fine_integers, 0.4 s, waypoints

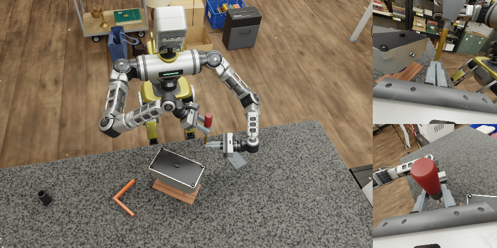R 429 98 332, 28 74 -61, 94 -35 0, 32. L 433 111 189, -28 -95 -16, -96 28 0, 2. Base. Camera 1125 -171 1316, -59 15 -79, 21 98 3
42910,9806,33232,-20087,-13935,-9853,3200,43326,11101,18948,10967,-14625,9285,169,0,0,0

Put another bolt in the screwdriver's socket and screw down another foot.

42910,9806,34232,-20086,-13888,-9786,0,43276,11094,19140,10869,-14607,9276,0,-1,-1,3
